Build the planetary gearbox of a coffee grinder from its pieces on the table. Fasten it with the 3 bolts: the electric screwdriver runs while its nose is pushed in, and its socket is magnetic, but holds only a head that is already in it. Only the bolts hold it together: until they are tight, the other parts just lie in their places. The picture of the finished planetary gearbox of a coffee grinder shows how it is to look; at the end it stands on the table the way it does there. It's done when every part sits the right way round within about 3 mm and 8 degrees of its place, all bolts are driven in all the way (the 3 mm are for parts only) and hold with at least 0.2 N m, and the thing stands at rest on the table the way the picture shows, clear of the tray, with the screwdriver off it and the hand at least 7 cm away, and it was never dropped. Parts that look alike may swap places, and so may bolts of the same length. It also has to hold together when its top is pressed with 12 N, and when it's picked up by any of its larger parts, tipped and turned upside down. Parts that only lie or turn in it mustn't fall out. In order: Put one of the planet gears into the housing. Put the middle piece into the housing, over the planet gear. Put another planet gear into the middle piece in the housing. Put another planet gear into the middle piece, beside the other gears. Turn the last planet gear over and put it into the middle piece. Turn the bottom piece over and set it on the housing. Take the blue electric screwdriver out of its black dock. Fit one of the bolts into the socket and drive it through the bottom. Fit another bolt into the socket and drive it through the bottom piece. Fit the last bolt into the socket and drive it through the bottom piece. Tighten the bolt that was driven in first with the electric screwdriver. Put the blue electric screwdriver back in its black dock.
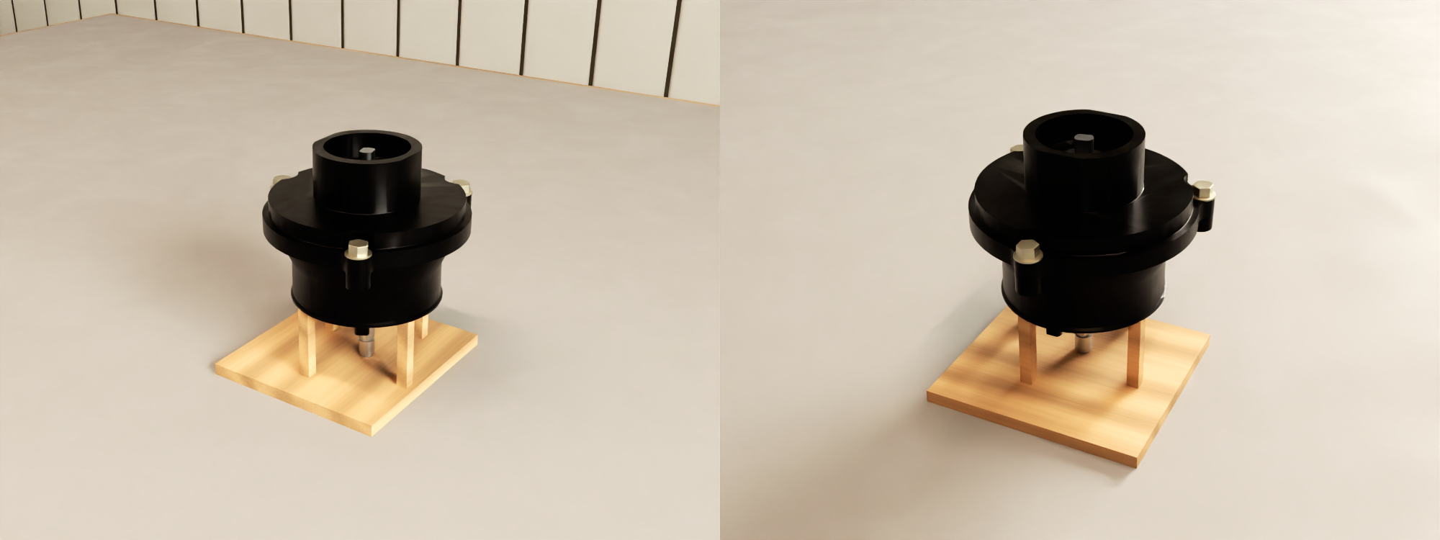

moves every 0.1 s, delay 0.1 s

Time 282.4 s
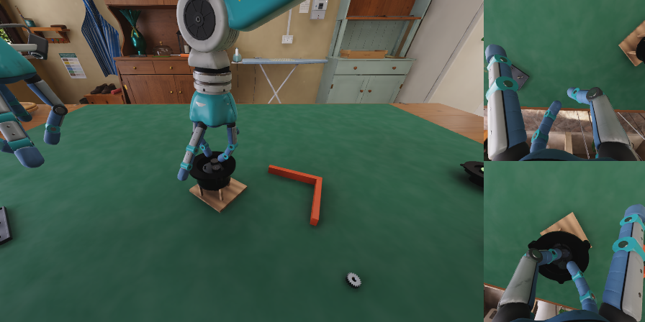C535 R486550324493600500590506457016t500485623i596500608m500515623r405500609e552469299 L428530301500600500567500574017t500515623i595500610m500485623r404500608e368479261 E497535

Rr499500499
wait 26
R500494500
R500489500
R500483499
R500479499
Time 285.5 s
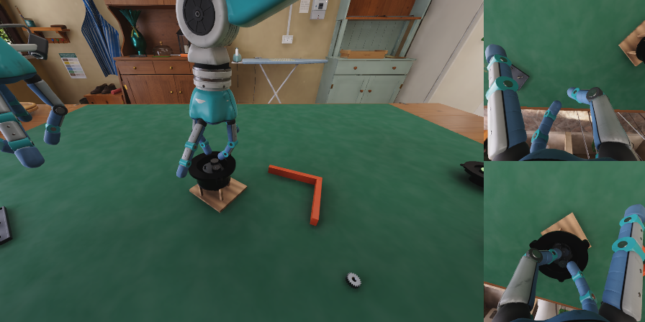C535 R486548324493600500590506457017t500485623i596500608m500515623r404500608e553468299 L428530301500600500567500574017t500515623i595500610m500485623r404500608e368479261 E497535

R501481500
R501486500
hold
R500496499
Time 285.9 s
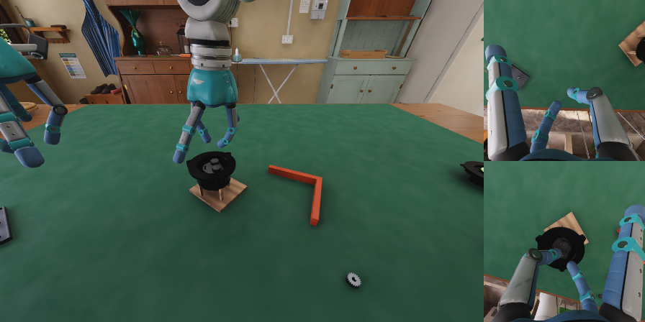C535 R487541324493600500590506457017t500485623i596500608m500515623r404500608e554463299 L428530301500600500567500574017t500515623i595500610m500485623r404500608e368479261 E497535

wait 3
Rt500499500m500501500
Rt500489504m500511503
Rt500473505m500531505
Rt500454503m500545503
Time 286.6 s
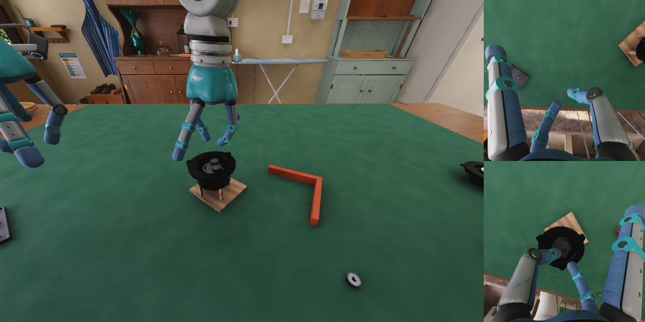C535 R487541324493600500590506457021t500483624i596500608m500517624r404500608e554463299 L428530301500600500567500574017t500515623i595500610m500485623r404500608e368479261 E497535

Rt500456498m500546498
Rt500470495m500533494
Rt500484495
Rt500492497
